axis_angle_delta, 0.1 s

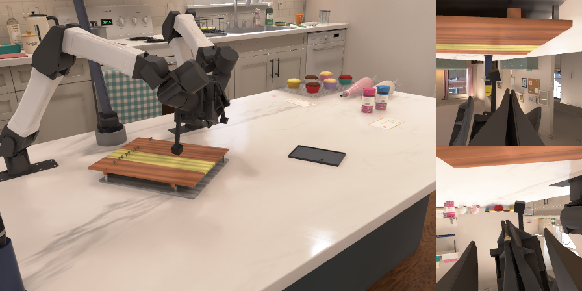R 349 149 882, -38 83 -41, -86 -48 -16, 70. L 341 170 869, 51 -75 -42, 86 48 17, 2. Camera 1176 -420 1209, -75 55 -37, 60 80 -3

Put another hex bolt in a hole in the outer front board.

right position: 0.0 0.1 0.1; rotation: 0.82 -0.56 -0.09 0.4
left position: 0.0 0.0 0.0; gripper: 0.0
